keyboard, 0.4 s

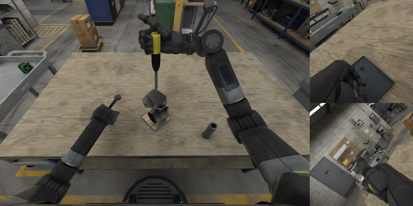R -49 177 371, -82 0 -57, -57 -1 82, 0, tips 66 95 80, 22 47 75, 5 44 75, -11 43 75, -29 45 74. L -272 617 388, 10 98 19, 86 1 -50, 0, tips 18 -40 105, 19 -54 107, 6 -45 63, -10 -43 56, -22 -42 51. Base. Head 0 50. Camera 1412, 0 78 63, 100 0 0

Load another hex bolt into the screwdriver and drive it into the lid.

L> d15 r28 k10 e15 l11
